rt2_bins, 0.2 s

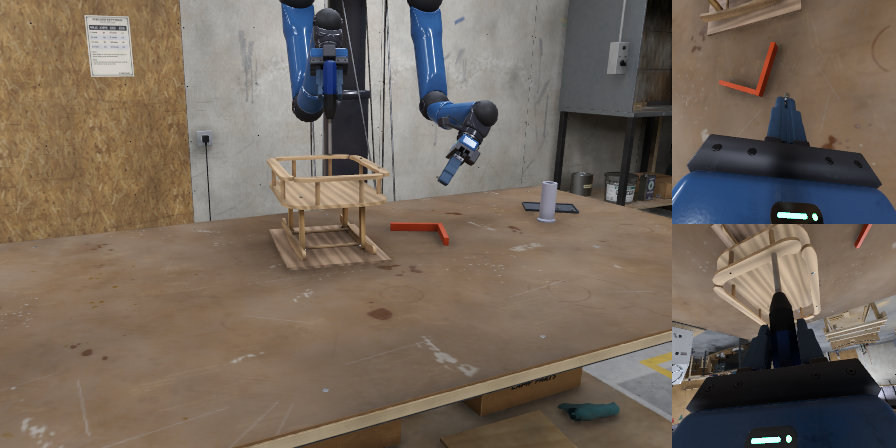R 575 -227 343, 61 -12 -78, 20 98 0, 36. L 573 91 114, 26 -61 -75, -90 12 -41, 2. Base. Camera 1982 -561 406, -94 23 -26, 24 97 0

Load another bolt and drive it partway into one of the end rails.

0 128 128 128 128 128 128 254 131 88 128 103 153 134 254 128 128 128
